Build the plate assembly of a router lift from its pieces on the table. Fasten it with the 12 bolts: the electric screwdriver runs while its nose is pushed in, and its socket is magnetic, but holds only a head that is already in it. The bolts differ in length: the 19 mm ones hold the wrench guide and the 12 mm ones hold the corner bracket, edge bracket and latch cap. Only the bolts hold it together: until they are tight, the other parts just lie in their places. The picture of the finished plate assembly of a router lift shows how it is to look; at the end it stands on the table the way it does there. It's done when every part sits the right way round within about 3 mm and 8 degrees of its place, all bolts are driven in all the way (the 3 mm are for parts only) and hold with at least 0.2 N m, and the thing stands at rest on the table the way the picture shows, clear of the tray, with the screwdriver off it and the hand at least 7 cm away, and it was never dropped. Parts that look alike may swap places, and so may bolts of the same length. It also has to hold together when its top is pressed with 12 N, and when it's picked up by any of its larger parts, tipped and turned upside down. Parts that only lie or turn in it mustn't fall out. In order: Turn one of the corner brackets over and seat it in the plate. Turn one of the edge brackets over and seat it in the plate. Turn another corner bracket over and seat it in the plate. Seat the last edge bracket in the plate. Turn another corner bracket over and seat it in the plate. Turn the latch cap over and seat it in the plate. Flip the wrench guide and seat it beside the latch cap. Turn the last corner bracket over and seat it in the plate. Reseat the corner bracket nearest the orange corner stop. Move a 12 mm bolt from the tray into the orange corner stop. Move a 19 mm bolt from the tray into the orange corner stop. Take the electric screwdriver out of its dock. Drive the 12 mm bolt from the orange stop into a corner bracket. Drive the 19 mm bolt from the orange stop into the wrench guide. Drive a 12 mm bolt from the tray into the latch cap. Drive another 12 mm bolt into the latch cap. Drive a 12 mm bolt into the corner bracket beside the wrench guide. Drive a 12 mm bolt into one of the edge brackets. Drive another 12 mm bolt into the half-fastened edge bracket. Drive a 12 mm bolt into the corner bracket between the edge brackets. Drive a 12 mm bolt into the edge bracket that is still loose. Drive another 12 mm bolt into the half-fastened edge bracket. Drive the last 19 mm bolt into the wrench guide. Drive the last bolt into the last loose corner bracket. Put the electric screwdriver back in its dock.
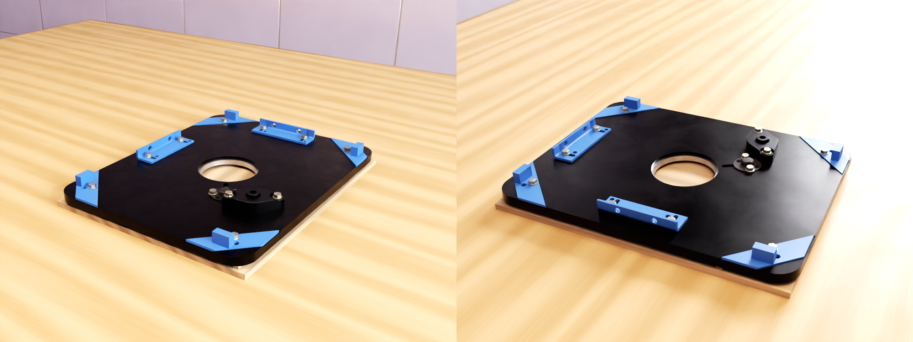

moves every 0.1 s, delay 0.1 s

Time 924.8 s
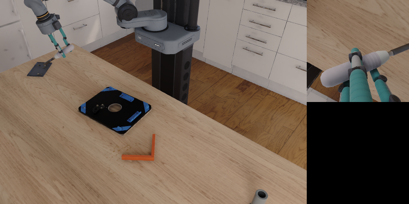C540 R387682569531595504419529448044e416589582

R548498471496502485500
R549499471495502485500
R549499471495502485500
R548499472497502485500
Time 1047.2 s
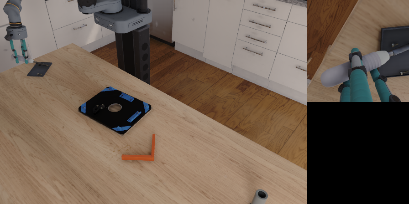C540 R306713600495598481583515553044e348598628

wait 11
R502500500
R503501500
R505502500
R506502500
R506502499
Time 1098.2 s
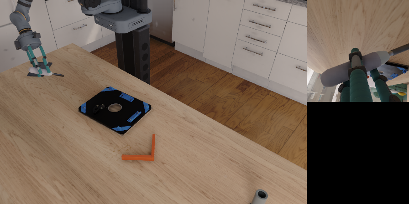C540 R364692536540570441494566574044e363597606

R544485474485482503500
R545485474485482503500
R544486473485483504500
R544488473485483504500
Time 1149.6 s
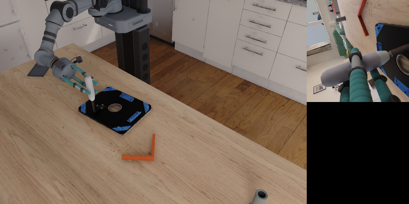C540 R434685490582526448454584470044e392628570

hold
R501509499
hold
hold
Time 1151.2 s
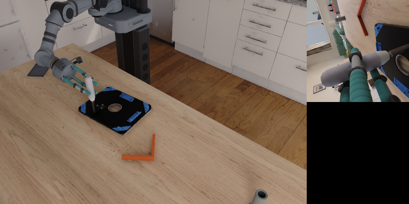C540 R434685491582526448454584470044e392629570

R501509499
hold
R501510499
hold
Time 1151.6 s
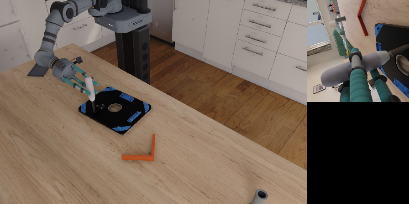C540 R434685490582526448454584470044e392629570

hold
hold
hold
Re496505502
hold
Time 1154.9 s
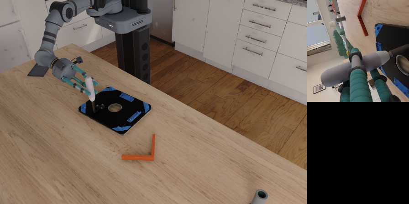C540 R434685490582526448454584470044e391628571

R500495500
R496489503502501501500
R490481507504503500500
R481473515508505501500
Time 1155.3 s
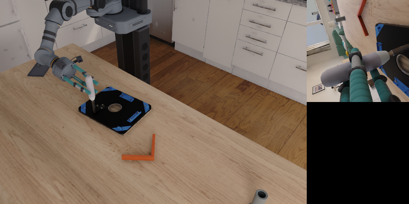C540 R434683490581527448454584471044e391625572

R476471520510506500500
R469473523512508500500
R464475526513509500500
R460477530514510499500
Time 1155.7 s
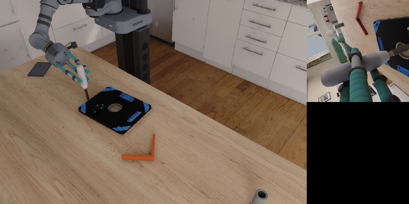C540 R422671500574537444451586491044e387602583

R459481530514511499500
R458489531515512499500
R459496532516513498500
R459499532516514498500
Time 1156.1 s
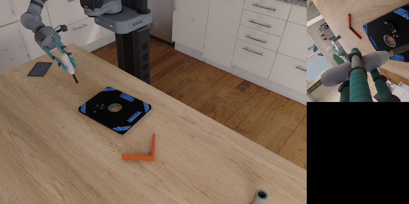C540 R407664511565547441452586515044e383592594

R457501532516515498500
R457501532515515498500
R455501532515516498500
R456501532515516498500
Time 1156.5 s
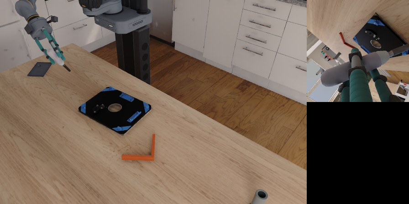C540 R389664525554559439461581544044e380585605

R455500532514517497500
R455500532514517497500
R455500533514518498500
R456501533513518498500
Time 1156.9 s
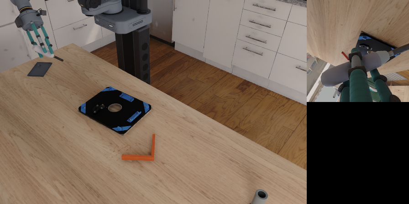C540 R368664541540571442481569570044e377580617

R456500533513519498500
R455500533513519498500
R456499534512519498500
R456499534512519498500
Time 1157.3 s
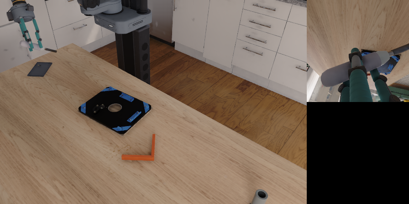C540 R352665553528579446502556583044e375579622

R456499533511520498500
R456500533511521498500
R457500534510521498500
R457501534510521499500
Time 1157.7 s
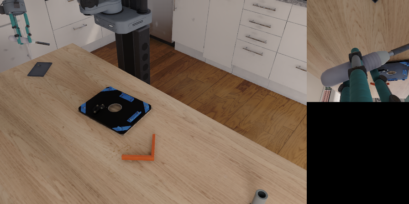C540 R331664570515588454533539586044e369580629

R457504533510520499500
R461511530509518499500
R463519527508517500500
R469528524506515500500
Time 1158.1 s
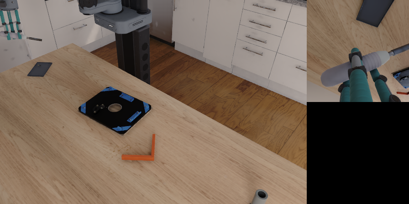C540 R313668584505593464557527577044e362584631

R474536521506514500500
R477542518505512500500
R477544516505511500500
R477544517505511500500
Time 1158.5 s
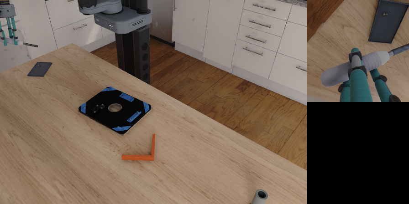C540 R303681592500596470571521567044e355589631

R477545517505512501500
R479542516504511501500
R483537513503508501500
R488530510502506501500
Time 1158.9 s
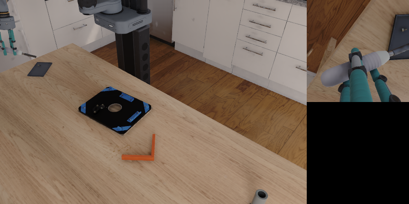C540 R293703600496597478582516555044e344603630

R493523506502504501500
R497514502
R500507500
hold
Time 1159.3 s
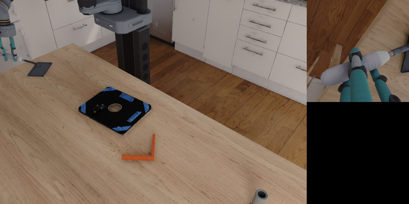C540 R290711602494598480585516551044e342608630

hold
hold
hold
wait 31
R502498499500500501500
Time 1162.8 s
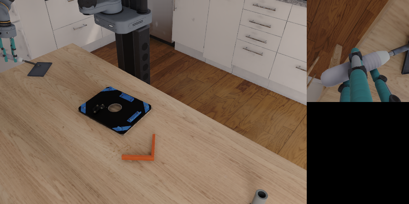C540 R290712602494598480584516551044e342608630

R504497499500500503500
R505498499
R504501500
R502503500
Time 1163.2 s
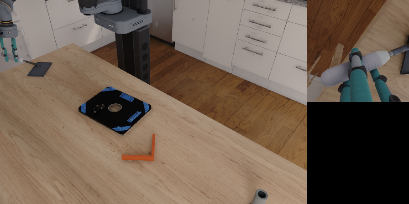C540 R291711601491598480584518551044e344605629

R501503501
R501501500
R500500500
hold
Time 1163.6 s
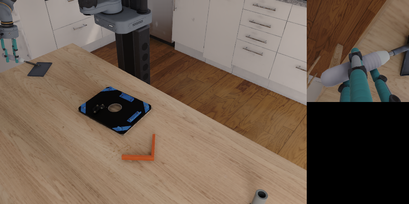C540 R292713601491598480584518551044e344606629

hold
hold
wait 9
R500499500500499501500
R501497499500498501500
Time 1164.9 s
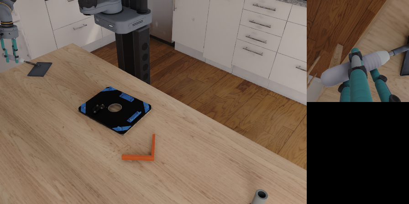C540 R292713601491598480584518552044e344606629

R502496498501498501500
R504497498501498500500
R505499498500499499500
R505499499
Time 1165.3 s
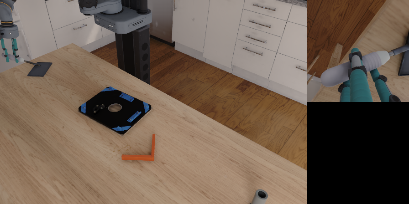C540 R293712601491598481582518554044e345605628

R505499500
R505499500
R505500500
R505499500
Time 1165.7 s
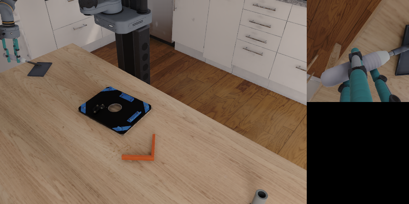C540 R295712600491598480582518554044e346604628

R505499501
R505499501
R505500500
R506500500
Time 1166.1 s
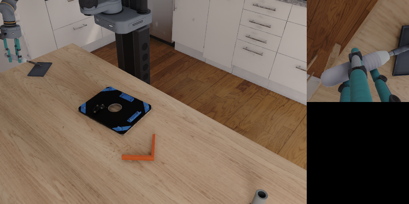C540 R297712601491598480582518554044e347603628

R506499500
R506498500
R505499501
R505499501
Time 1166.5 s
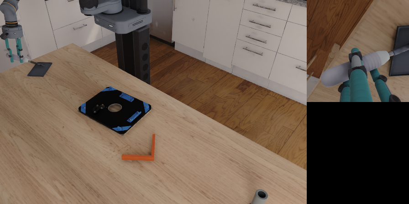C540 R299712600491598480582518554044e348602627

R505499501
R506499500
R505499500
R505499500
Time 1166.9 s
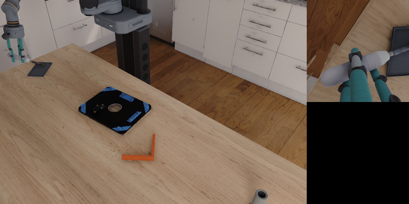C540 R301712601491598480582518554044e350600627

R505499500
R505499500
R505499500
R505500500
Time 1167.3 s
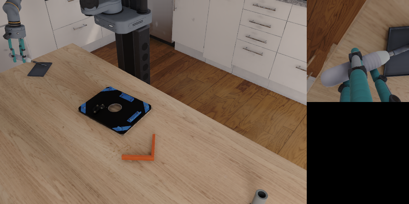C540 R304712600492598480582518554044e351599627

R505500500
R506499500
R506499500
hold
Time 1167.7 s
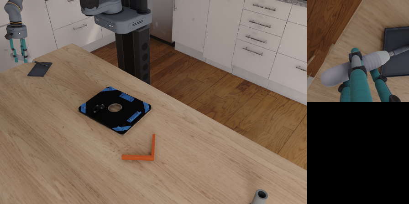C540 R306712600491598480582518554044e352598627

R500499500
R497499500
R496500500
R497500500
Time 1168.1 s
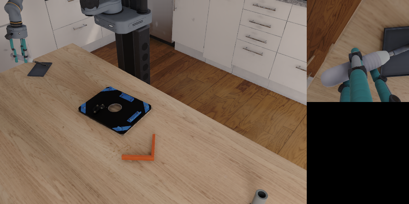C540 R305712600492598480582518554044e351599627

hold
hold
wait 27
R501499502500501500500
R502498504500503500500
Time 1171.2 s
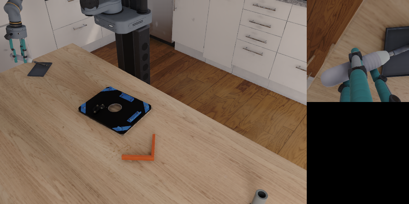C540 R305712601492598480583518553044e351599627

R503498503
R503499501500501499500
R503500501
R502501501500500498500
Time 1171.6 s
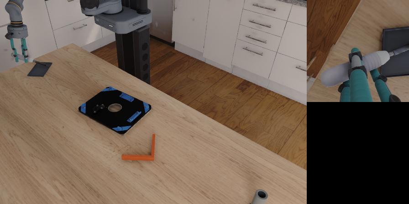C540 R306712601492598480584517551044e352598627

R502501500500500498500
R502501500500500498500
R503501500
R503500501
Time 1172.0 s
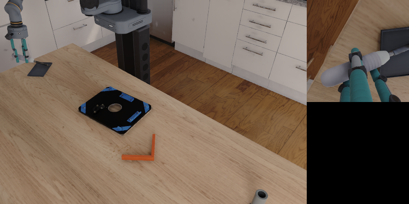C540 R307713601494598480584515551044e351599627

R504500501
R504501500
R503502499
R503503499
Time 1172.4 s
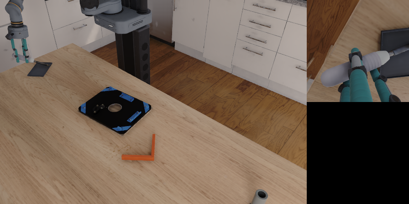C540 R307713602494598480584515551044e351599627

hold
hold
R501500500
hold
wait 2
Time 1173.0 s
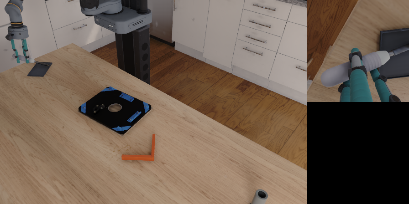C540 R307714602495598480584515551044e351599627

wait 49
R500498500
R499494500
R498488499
R501481496499498500500
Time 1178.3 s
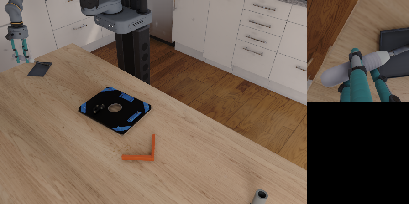C540 R307712601494598480584515551044e352598627

R506476491498495500500
R516473484497492501500
R526473477495489501500
R532472473494487502500
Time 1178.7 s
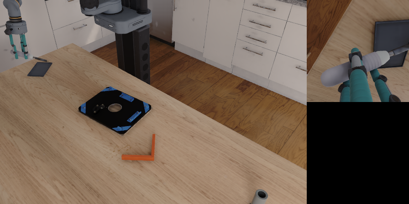C540 R310704598495597477581517556044e356593627

R534472471494486502500
R535472471494486502500
R536472470494486502500
R536475471493486502500
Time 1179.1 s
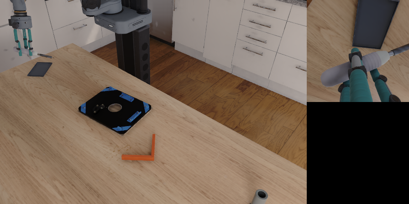C540 R326690584496594467565527571044e372581625

R536478471493485502500
R537483471493485502500
R539488468493484502500
R541493467492484502500
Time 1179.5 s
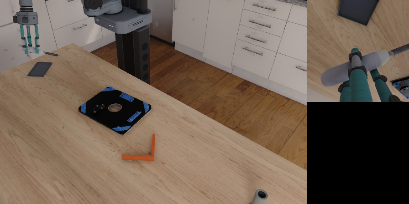C540 R342682571501590457547538580044e382577622

R542497467492484502500
R542498468492484503500
R542499466492484503500
R542499466491485503500
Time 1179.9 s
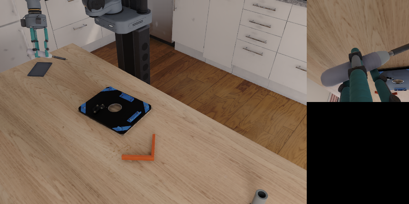C540 R357681558507586449528548584044e387576619

R541499466491485503500
R541499467491485504500
R541498466490485504500
R540498467490485504500
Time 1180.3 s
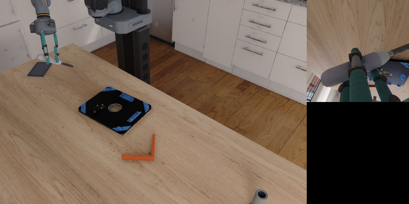C540 R375681543515579441506559580044e393577612

R540499467490485503500
R540499467490486503500
R540499466491486503500
R541498466491485503500
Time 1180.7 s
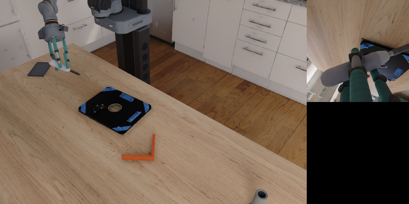C540 R394680527526570433483571568044e399582601

R541498467490486502500
R541498468489486502500
R542498468489487502500
R543498467489487503500
